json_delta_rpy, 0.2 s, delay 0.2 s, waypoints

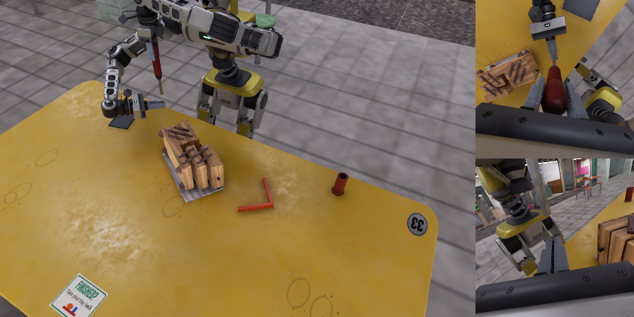R 321 -131 161, -70 70 -12, 71 71 0, 2. L 316 -126 389, 2 -2 -100, -94 -34 -1, 34. Base. Camera 1148 668 1008, -60 -32 -73, -47 88 0

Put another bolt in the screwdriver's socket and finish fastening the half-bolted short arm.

{"right": {"position": {"x": 0.2, "y": -0.1, "z": -0.3}, "grip": 0.00}, "left": {"position": {"x": -2.1, "y": 0.5, "z": -30.5}, "rotation": {"roll": 0.6, "pitch": 0.4, "yaw": -0.1}, "grip": 0.00}, "base": {"forward": -0.2, "left": 0.0, "turn_left": 0.0}}
